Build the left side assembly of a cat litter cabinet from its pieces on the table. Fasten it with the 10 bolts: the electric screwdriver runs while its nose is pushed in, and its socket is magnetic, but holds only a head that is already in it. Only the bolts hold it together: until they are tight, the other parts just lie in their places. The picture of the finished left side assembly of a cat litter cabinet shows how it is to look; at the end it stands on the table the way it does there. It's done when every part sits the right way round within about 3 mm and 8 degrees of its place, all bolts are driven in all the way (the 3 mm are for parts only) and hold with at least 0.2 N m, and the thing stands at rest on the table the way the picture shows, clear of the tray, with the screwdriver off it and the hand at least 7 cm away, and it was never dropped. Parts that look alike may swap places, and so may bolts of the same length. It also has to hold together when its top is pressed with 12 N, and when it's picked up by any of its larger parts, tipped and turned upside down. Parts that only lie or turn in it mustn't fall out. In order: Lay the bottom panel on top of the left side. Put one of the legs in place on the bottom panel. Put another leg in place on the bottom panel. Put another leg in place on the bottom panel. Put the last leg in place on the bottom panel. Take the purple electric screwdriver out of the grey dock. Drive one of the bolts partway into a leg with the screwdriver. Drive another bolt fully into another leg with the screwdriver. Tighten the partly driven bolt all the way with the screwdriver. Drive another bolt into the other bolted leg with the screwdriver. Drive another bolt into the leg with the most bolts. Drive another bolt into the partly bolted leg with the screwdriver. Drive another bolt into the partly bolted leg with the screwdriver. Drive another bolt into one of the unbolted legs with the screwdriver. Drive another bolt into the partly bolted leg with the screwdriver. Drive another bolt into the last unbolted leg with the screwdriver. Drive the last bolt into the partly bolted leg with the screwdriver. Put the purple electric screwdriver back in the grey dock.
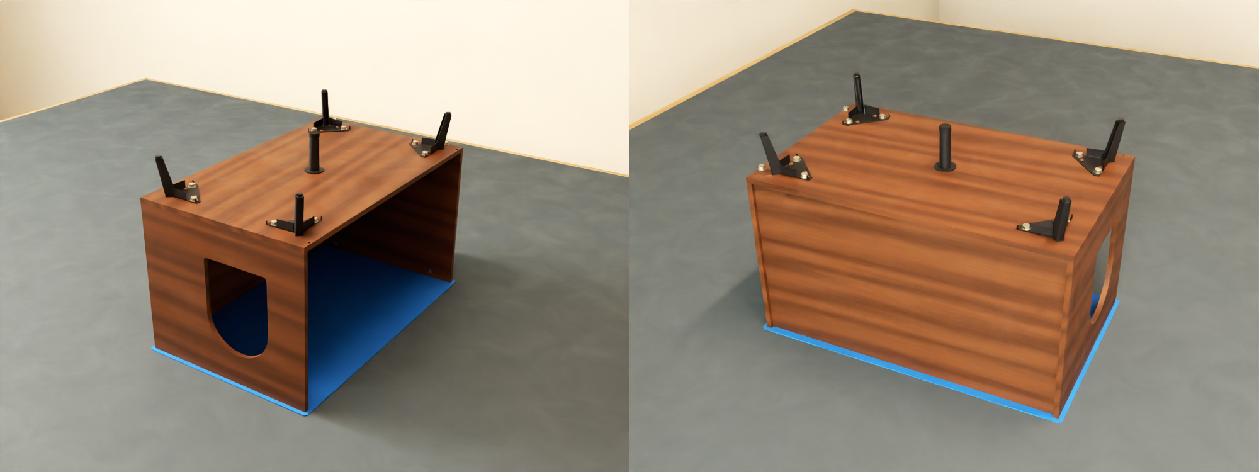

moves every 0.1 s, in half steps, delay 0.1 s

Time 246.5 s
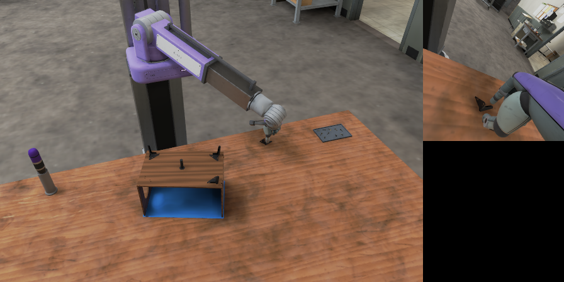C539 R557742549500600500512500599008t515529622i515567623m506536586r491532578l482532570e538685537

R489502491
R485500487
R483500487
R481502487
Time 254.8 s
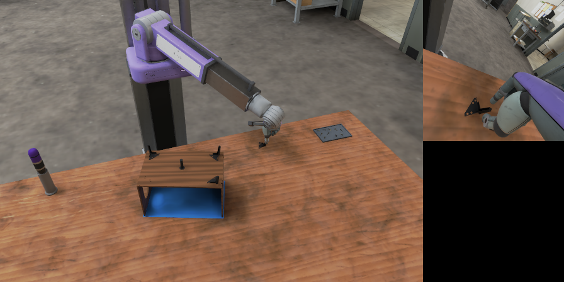C539 R556744549500600500515500599008t515529622i515567623m506536586r491532578l482532570e537687537

hold
hold
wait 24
R498502500t500504500i501496500
R498508500t500505498i500495499r500500499
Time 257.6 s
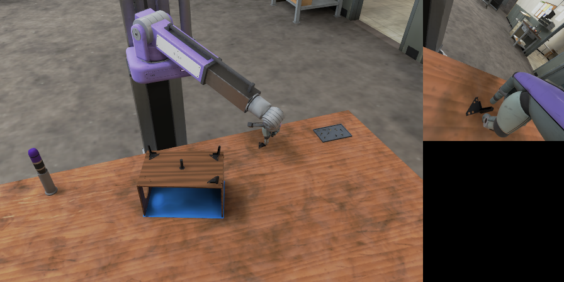C539 R556745549500600500515500599008t515529622i515567623m506536586r491532578l482532570e536687537

R498514500t500510497i501490498m501499497r500499496l501500498
R498514502t501512496i502488497m501498496l502499496
R496510502m501498496r500499496
Rm500498496r500499496l502499496
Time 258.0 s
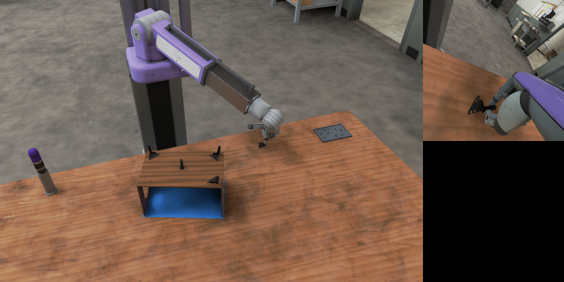C539 R556748550500600500515500599000t516538620i517556621m507535583r492531575l483531567e536690537

Ri500496499m500498496r500499496l501499496
R498502500m500499496r500499496l501499496
Rm500499496r500499496l501499496
Rm500499496r500499496l501500497
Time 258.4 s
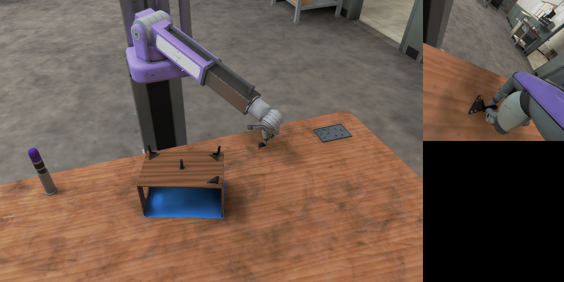C539 R556748549500600500515500599000t516539619i517557621m507533578r492529571l484530561e537690537

Rt501507498i501492498m500499496r500499496
Rm500499496r500499496l500500498
Rt501508498m500499496r500499496l500500498
Rt501510498i502490497m500500497r500500496
Rm500500497l500501499
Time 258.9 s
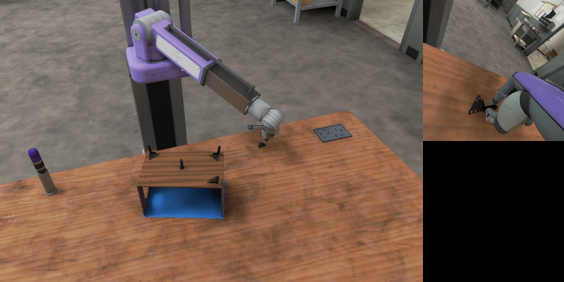C539 R556748550500600500515500599000t516539620i517556621m507532573r492528567l483530558e536690537

Rm500501498r500500497
Rm500501498r500500497
hold
Rt501510496
hold
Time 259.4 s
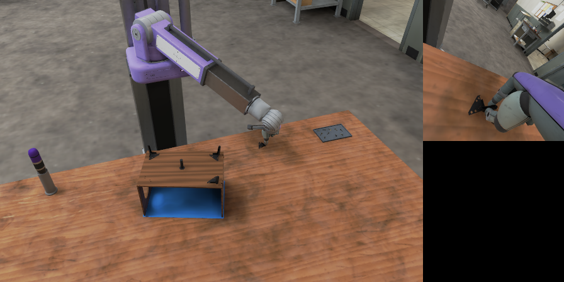C539 R556748549500600500515500599000t516540621i517556621m507533570r492528564l483531557e537690537

hold
Ri501491497
hold
Rt502510496
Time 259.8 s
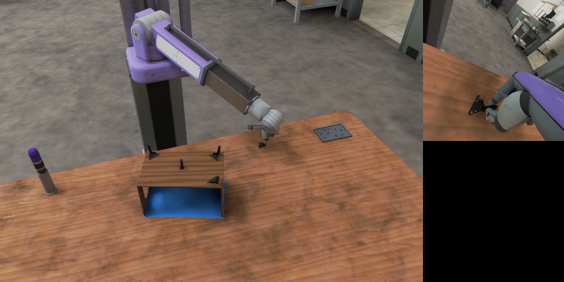C539 R556748549500600500515500599000t515540621i517556621m507533570r492528564l483531557e536690537

Ri501490497
hold
Rt502509497
hold
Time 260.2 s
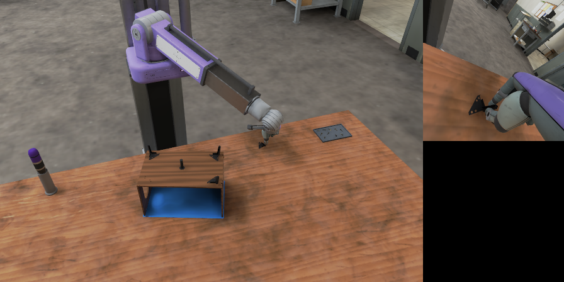C539 R556748549500600500515500599000t516540621i517556621m507533570r492528564l483531557e536690537

hold
Rt502510496
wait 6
Ri501491497
Rt502511496
hold
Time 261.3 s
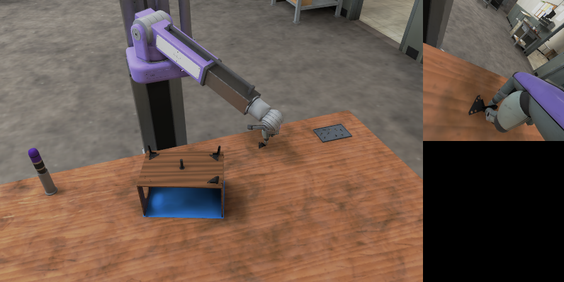C539 R556748549500600500515500599000t516540621i517557621m507533570r492528564l483531557e536690537

Rt502510496
hold
R498500500
R498490502
R496476502
R494464496500502500500
